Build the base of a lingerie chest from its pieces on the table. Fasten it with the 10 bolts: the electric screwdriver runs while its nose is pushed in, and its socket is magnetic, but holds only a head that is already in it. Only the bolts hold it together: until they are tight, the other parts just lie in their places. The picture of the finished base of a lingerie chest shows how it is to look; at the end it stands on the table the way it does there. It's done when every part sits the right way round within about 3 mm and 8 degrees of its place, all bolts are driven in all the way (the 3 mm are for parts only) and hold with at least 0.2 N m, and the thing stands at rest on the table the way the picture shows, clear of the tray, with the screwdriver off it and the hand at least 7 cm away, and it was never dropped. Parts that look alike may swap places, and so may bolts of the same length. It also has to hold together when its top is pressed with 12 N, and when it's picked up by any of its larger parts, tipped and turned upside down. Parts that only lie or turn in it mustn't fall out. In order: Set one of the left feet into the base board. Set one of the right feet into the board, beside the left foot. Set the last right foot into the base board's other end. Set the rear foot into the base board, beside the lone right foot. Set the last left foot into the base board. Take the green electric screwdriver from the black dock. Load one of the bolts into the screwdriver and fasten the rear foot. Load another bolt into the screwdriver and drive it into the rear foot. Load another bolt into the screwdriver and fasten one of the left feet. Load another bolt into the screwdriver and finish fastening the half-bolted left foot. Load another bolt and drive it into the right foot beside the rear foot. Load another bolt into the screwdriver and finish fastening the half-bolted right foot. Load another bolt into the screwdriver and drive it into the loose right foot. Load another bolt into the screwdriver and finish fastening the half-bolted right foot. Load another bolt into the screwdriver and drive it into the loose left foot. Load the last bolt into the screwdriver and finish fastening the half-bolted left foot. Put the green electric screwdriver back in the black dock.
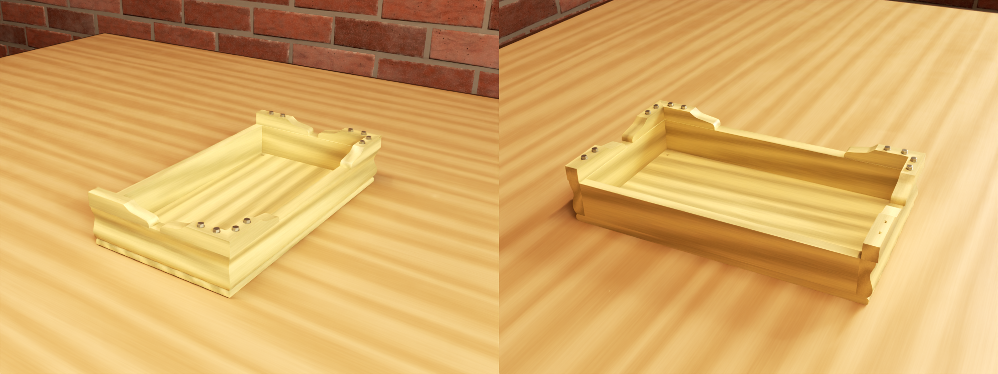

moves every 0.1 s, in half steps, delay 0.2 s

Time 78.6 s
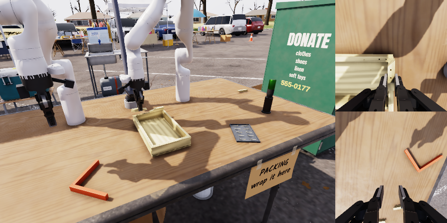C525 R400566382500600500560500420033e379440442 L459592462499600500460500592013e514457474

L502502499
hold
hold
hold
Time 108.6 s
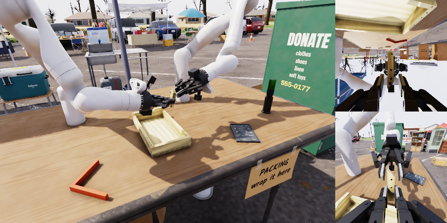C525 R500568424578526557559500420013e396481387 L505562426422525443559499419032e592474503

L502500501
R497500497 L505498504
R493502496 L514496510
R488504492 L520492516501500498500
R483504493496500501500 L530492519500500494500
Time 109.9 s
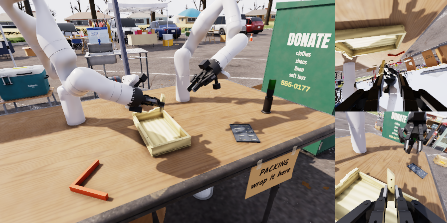C525 R487574427569551551569475432013e393468398 L525561437431553450544476414032e574453518

R458520529451472517500 L562508524503530447500
R457520531453468517500 L559506526503532447500
R457518531455466520500 L559506526506534450500
R457518531456466521500 L560506524508536450500
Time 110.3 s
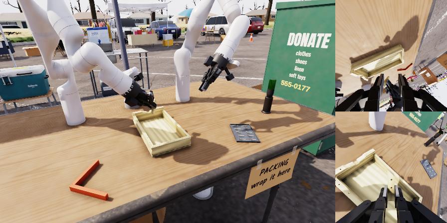C525 R478578433554574540583462459013e394454416 L537562443448577462515465408032e557444521

R459516532460466522500 L560506524512536453500
R460516530464466523500 L553506524512534458500
R463514527466466523500 L553506524514534460500
R463516527470464524500 L552506522515534463500
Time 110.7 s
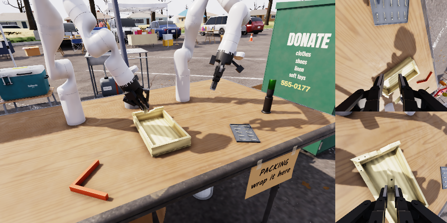C525 R469582439534590526594466493013e398446434 L549564449469592478480471406032e547441522

R462518529471464527500 L551504519517534465500
R462520529473464529500 L547504518516532467500
R468522524476468524500e542504556 L535504515514524475500
R474526517482476520500 L524502509511516484500
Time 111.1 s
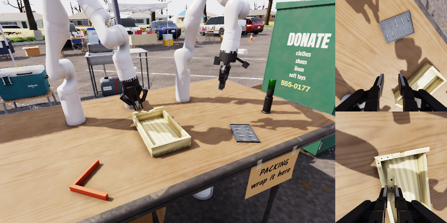C525 R461585443517598514596481520013e403444448 L559565453487599492456487411032e543441519

R480532513489484516500 L512500503507510492500
R489534507495492509500
R495530503
R499522502
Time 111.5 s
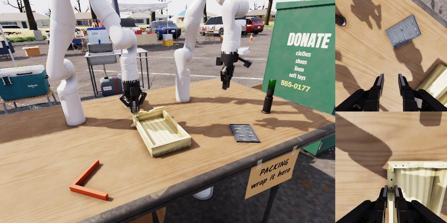C525 R456591447501600501592499540013e411446456 L564565455499600500444500417032e542441517

R500514500
R500510500
hold
hold
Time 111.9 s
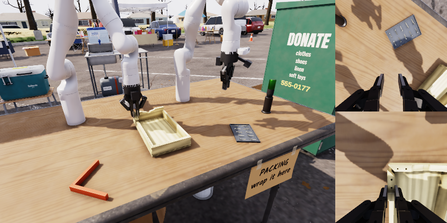C525 R455595447500600501592500540013e415448456 L564565455499600500444500417032e542441516

hold
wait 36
R499502504498500499500
R498504506
R496504507
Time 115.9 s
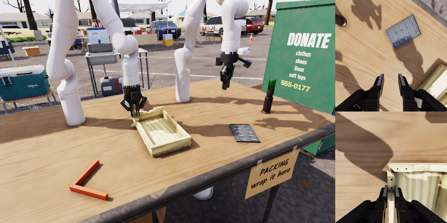C525 R455596447500600501592499540013e416448455 L564565455499600500444500417032e542441516

R498504506500502500500
R499506504
R499508502
R500508500
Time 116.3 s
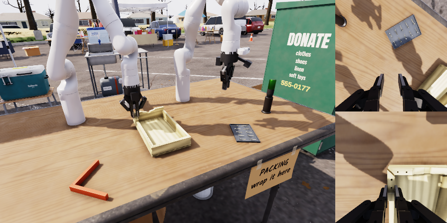C525 R455597448500600500592500539013e416448456 L564565455499600500444500417032e542441516

R500506500
R498506499
R498506499
R498506501
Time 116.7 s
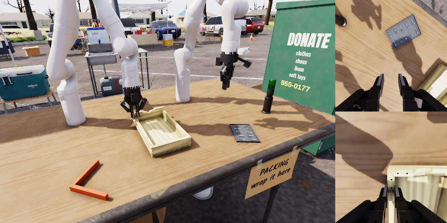C525 R455598449500600501592500539013e418449456 L564565455499600500444500417032e542441516

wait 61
R498506501500500500516
hold
hold
hold
hold
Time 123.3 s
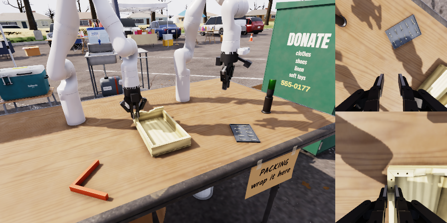C525 R455598449501600501592499539014e417449456 L564565455499600500444500417032e542441516

R500494500
R500488500
R499480498500502500500
R495472494500504500500
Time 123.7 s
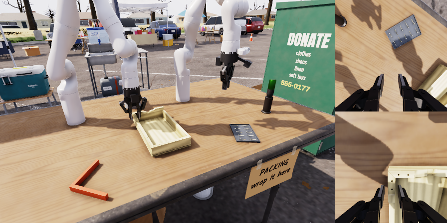C525 R454599449500600501592499539029e418449456 L564565455499600500444500417032e542441516

R485470481498512499500
R475474465499522498500
R457484448499534498500
R447492432497544495500
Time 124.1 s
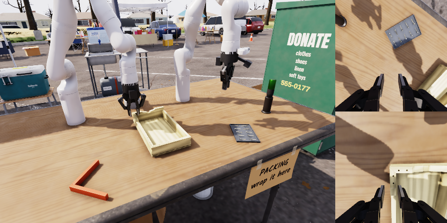C525 R453593447501600500594499535029e412446457 L564565455499600500444500417032e542441516

R438500421495550494500e469490491
R434502418495554494504
R433502416498554493500
R431504415498554493500
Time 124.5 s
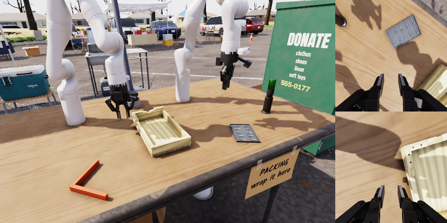C525 R444591436503600498599497511029e405443455 L564565455499600500444500417032e542441516

R431504415498556493500
R433504418498556491500
R431504417498556491500
R428504418498554491500
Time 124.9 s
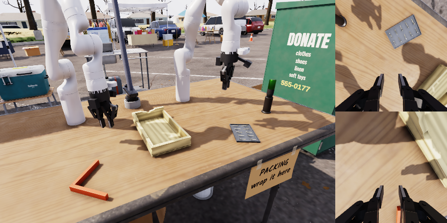C525 R429592416507600494594491466033e399443448 L564565455499600500444500417032e542441516

R428504418499554489500e471506458
R430506421501554488500
R430506421501556488500
R427506422501556488500
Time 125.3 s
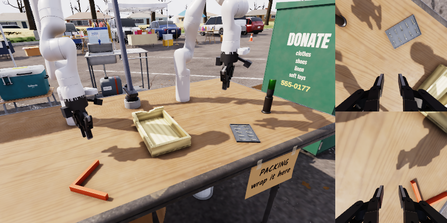C525 R414593398511599490572485432033e392443439 L564565455499600500444500417032e542441516

R426504424501554488500
R425504424503554488500
R424502425504554487500
R422504425504554487500e465520454
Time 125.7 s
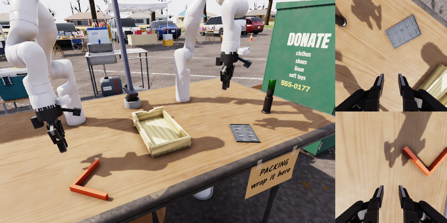C525 R399594382515598486537482409033e384445428 L564565455499600500444500417032e542441516

R422504425504554487500
R423506427505554485500
R421504427505554483500
R421504427507554483500e471532450
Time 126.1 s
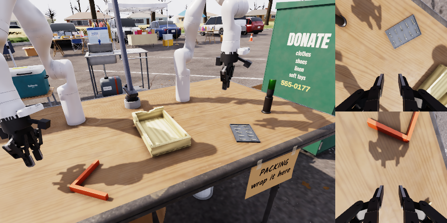C525 R383595366518597483497484401033e377449418 L564565455499600500444500417032e542441516

R423504427507552483500
R429506431507550483500
R436512440506542487500
R453520455503532488500
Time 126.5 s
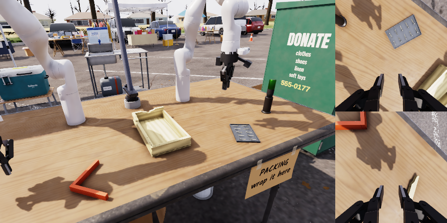C525 R368596350523595480457492410033e370456407 L564565455499600500444500417032e542441516

R469528472502522492500
R484528483501512496500
R498524493
R498518499
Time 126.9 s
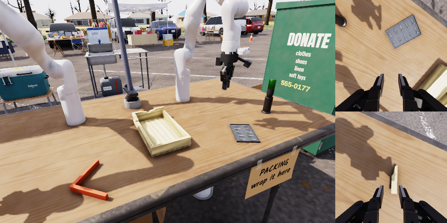C525 R357599341525594478436499423033e364463399 L564565455499600500444500417032e542441516

R498510501
hold
R502500501
hold
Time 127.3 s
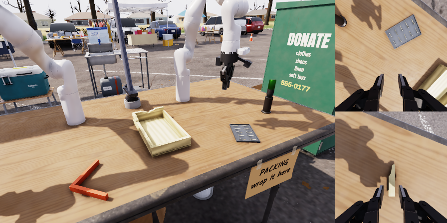C525 R356604339525594478434500425033e362466396 L564565455499600500444500417032e542441516

hold
hold
hold
hold
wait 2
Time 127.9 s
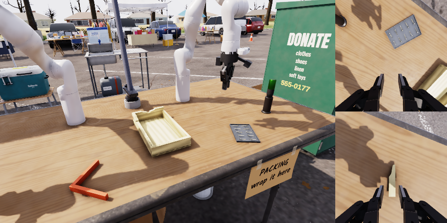C525 R356604339525594478434500425033e362466396 L564565455499600500444500417032e542441516

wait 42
R500504500
R498510499
R498516501500502500500
R496520501
R498520501
R496518501e498510491
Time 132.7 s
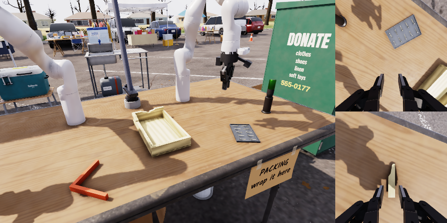C525 R356606339525594478434500425033e362467395 L564565455499600500444500417032e542441516

R498508499498500499500
hold
hold
R500500500500500500467
